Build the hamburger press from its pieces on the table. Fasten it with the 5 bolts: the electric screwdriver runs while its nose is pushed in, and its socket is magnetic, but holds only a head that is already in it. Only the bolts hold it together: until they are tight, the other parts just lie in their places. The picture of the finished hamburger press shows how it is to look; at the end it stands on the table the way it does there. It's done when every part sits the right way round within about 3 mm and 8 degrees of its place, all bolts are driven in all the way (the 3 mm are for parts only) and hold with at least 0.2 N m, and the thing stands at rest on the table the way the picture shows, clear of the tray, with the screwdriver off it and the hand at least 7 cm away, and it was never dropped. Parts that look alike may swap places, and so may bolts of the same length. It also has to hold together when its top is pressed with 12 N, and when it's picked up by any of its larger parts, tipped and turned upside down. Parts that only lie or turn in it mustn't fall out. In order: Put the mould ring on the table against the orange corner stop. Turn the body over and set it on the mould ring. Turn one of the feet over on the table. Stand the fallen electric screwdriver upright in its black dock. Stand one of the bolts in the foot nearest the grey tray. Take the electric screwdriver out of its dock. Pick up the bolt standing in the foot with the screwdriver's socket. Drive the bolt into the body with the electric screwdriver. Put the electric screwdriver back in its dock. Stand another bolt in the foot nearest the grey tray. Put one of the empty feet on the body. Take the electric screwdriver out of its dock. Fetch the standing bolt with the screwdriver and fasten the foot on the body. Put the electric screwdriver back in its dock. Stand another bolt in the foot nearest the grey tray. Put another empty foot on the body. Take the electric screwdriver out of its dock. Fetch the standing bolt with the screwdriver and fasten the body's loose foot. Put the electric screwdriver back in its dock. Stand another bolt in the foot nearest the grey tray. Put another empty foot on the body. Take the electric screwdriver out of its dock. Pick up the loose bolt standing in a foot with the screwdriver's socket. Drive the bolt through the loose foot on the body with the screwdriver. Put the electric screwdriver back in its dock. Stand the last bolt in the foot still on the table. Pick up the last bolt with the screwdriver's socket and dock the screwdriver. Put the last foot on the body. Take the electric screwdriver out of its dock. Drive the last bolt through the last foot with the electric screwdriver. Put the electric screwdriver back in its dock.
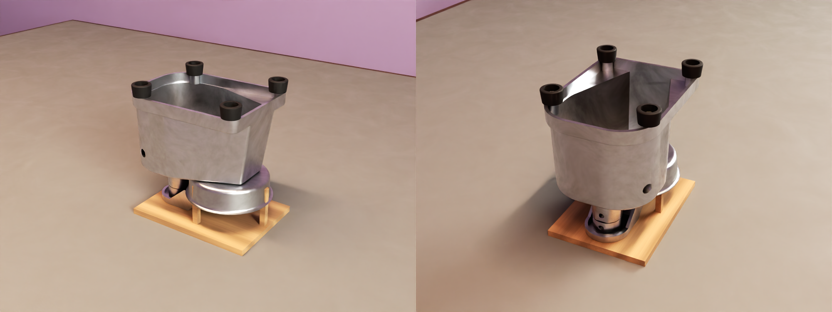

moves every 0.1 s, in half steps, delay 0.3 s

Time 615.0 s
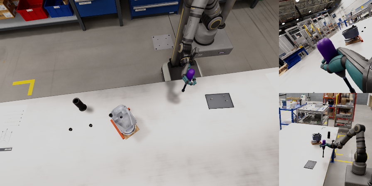C562 R567681357560525424421502438000t513538603i518551604m503541604e582612455

R501500502
R499500498
R496498493
R495498491
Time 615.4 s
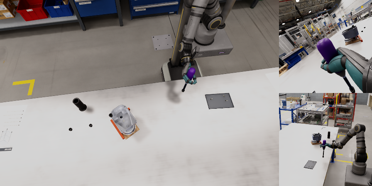C562 R568681359560524424421502438000t513538603i518551603m503541604e583611456

hold
R498500496
R499502498
R500506500m500498500
